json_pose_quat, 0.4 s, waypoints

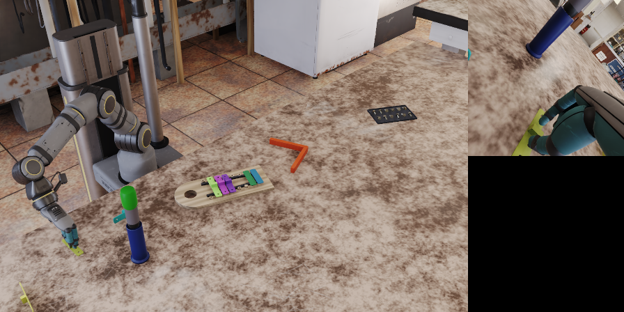R 384 -386 19, 0 0 -100, 100 8 0, 9, tips 12 24 105, 13 55 106, 5 37 62. Base. Camera 1416 -669 967, -63 52 -58, 65 76 -3
{"arm": {"position": [0.384, -0.386, 0.019], "rotation": [0.000, 0.678, 0.735, 0.003], "gripper": 0.009, "thumb": [0.012, 0.024, 0.105], "index": [0.013, 0.055, 0.106], "middle": [0.005, 0.037, 0.062]}, "base": [0.000, 0.000, 0.000]}

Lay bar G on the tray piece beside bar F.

{"arm": {"position": [0.384, -0.386, 0.016], "gripper": 0.006, "thumb": [0.012, 0.027, 0.105], "index": [0.013, 0.052, 0.106]}}
